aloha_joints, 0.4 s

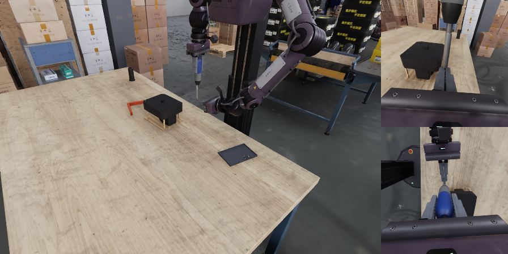R joints 103 -1 -115 109 -62 5 97, 322 56 1068, 0 1 -100, 98 20 0, 30. L joints 34 50 -108 83 21 40 -141, 320 68 904, 17 -96 -22, -99 -17 0, 1. Torso joints 921. Base. Camera 962 785 1394, -53 -64 -55, -78 63 1
[0.601, 0.864, -1.892, 1.454, 0.373, 0.694, -2.462, 0.01, 1.806, -0.024, -2.000, 1.903, -1.078, 0.080, 1.699, 0.27, 0.921, 0.000, 0.000, 0.000]

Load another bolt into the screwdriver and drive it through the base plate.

[0.603, 0.867, -1.893, 1.461, 0.372, 0.692, -2.463, 0.14, 1.807, -0.026, -1.999, 1.901, -1.082, 0.084, 1.701, 0.00, 0.921, 0.000, 0.000, 0.000]
